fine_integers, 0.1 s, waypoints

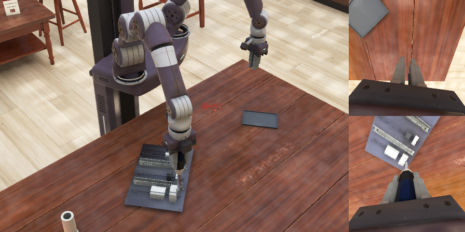R 410 -457 188, 0 0 -100, 50 87 0, 33. L 413 252 153, 0 0 -100, -87 50 -1, 13. Base. Camera 860 -1362 1218, -35 68 -64, 89 46 1
40998,-45675,18837,8070,30304,-34,3252,41335,25161,15252,-15756,27155,-77,1329,0,0,0

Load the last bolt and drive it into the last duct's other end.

40921,-45710,18291,8073,30307,-34,42,41259,25113,15314,-15763,27205,-185,1329,-4,12,6
